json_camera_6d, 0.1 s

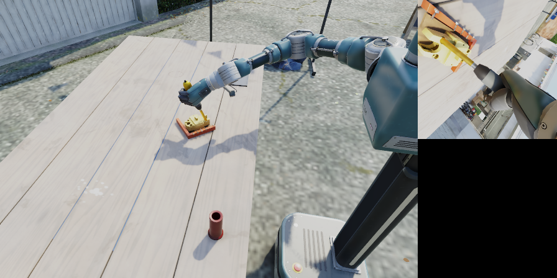R -112 -177 1100, -79 -15 60, -40 86 -32, 0, tips 13 46 122, 17 53 124, 6 40 73, -10 39 71, -23 37 69. Base. Camera 1538, -1 -73 -69
{"arm": {"position": [-0.112, -0.177, 1.100], "rotation": [0.470, 0.489, 0.735, -0.401, 0.860, -0.316], "gripper": 0.000, "thumb": [0.013, 0.046, 0.122], "index": [0.017, 0.053, 0.124], "middle": [0.006, 0.040, 0.073], "ring": [-0.010, 0.039, 0.071], "little": [-0.023, 0.037, 0.069]}, "base": [0.000, 0.000, 0.000]}

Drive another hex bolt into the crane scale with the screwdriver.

{"arm": {"position": [-0.111, -0.166, 1.110], "rotation": [0.473, 0.467, 0.747, -0.407, 0.868, -0.284], "gripper": 0.000, "thumb": [0.019, 0.073, 0.107], "index": [0.023, 0.025, 0.108], "middle": [0.006, 0.040, 0.070], "ring": [-0.010, 0.040, 0.067], "little": [-0.021, 0.039, 0.060]}, "base": [0.000, 0.000, 0.000]}
